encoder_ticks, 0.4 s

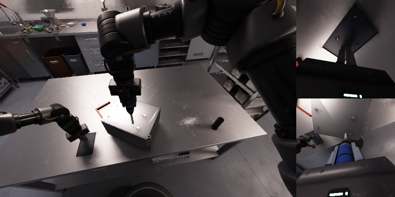R joints 120 -12 -105 90 -69 29 13, 447 79 1145, 1 0 -100, 0 -100 0, 37. L joints 65 54 -101 90 -58 -14 161, 446 418 785, 0 -1 -100, -60 80 0, 6. Torso joints 820. Base. Camera 130 0 1516, 68 0 -73, -1 -100 0
3411,1916,856,3070,1263,2375,2196,37,2790,2657,895,3074,1385,1886,3882,6,820,0,0,2048

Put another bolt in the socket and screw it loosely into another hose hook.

3412,1917,857,3072,1262,2376,2196,0,2778,2648,895,3060,1394,1883,3881,20,820,0,0,2048
